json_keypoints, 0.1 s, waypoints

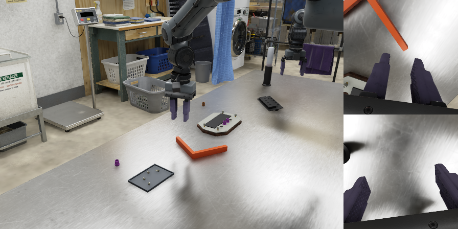R 382 -360 85, 0 0 -100, -70 -72 0, 94. L 249 521 102, 0 0 -100, 85 53 0, 32. Base. Camera -501 1130 513, 73 -56 -39, -61 -80 0
{"right": {"points": [381.8, -359.5, 205.5, 421.8, -319.2, 85.4, 342.1, -400.8, 85.6]}, "left": {"points": [249.1, 520.5, 221.9, 270.9, 534.4, 101.9, 226.4, 506.7, 102.0]}, "base": [0.0, 0.0, 0.000]}

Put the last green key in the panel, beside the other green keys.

{"right": {"points": [381.7, -359.4, 205.9, 421.7, -319.1, 85.8, 342.1, -400.7, 85.9]}, "left": {"points": [252.3, 570.0, 220.9, 274.5, 584.1, 101.0, 229.1, 557.9, 100.9]}, "base": [0.2, 0.1, 0.000]}
